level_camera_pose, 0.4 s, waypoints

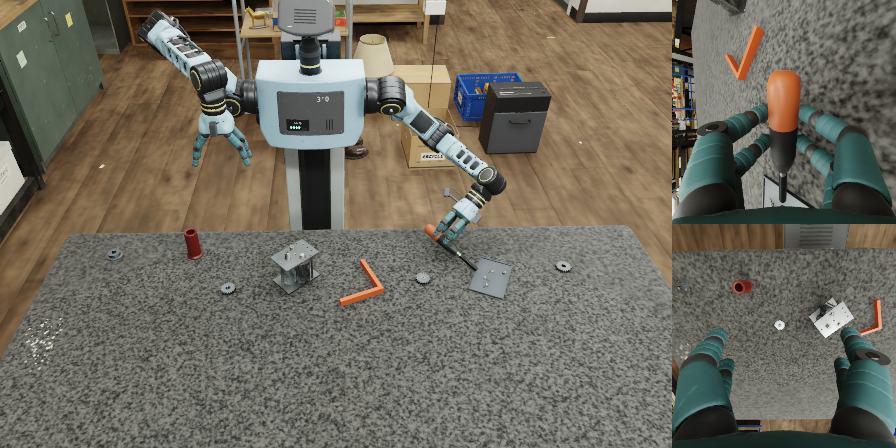R -295 766 1202, 0 100 0, 100 0 2, 112, tips 19 -66 131, 19 66 131, -19 66 131, -19 -66 131. L 312 1080 1250, -65 64 -41, 27 70 66, 24, tips 19 20 130, 19 -20 130, -19 -21 130, -19 20 130. Base. Camera 1146, 0 63 77, 100 0 0
R426691550500600500600500502112t500500500i500500500m500500500r500500500 L578770563435564459527570566024t500500500i500500500m500500500r500500500 B500500500

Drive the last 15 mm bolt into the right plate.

R426691551 L580771560436563456525571566009t500478491i500536480m500535481r500465480
